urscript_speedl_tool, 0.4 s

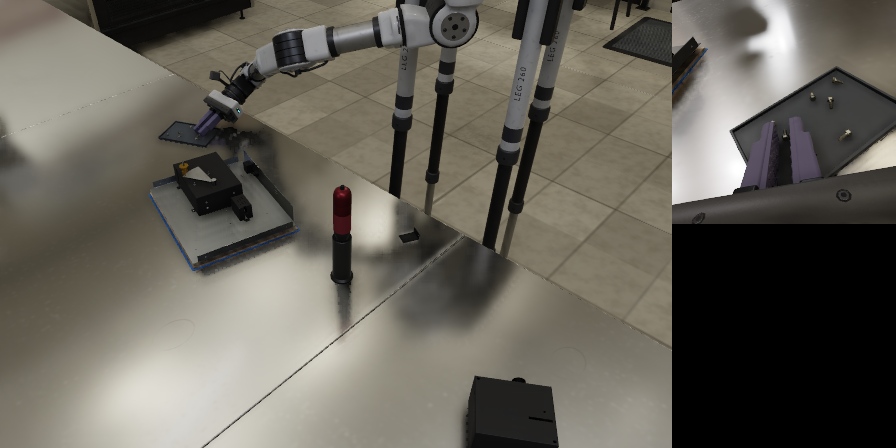R -384 836 1410, -63 43 -64, -71 0 70, 12. Base. Camera 856, 0 64 77, 100 0 0

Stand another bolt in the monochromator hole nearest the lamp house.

speedl(in_tool([-0.001, 0.000, 0.001, 0.00, 0.00, 0.00]), a=5)
rq_move(227)
set_base([0.000, 0.000, 0.000])
